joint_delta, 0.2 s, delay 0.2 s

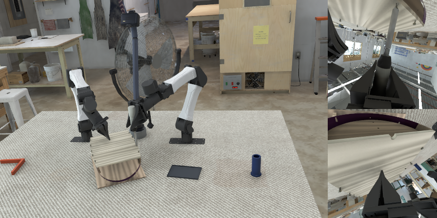R joints 35 -10 118 39 69 1, 284 -67 129, 21 59 -78, -68 66 31, 0. L joints 36 -29 132 3 90 0, 356 81 231, 77 -57 -27, 59 81 0, 29. Camera 1657 535 852, -91 -20 -37, -18 98 -8

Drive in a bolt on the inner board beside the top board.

L500500500500500500490
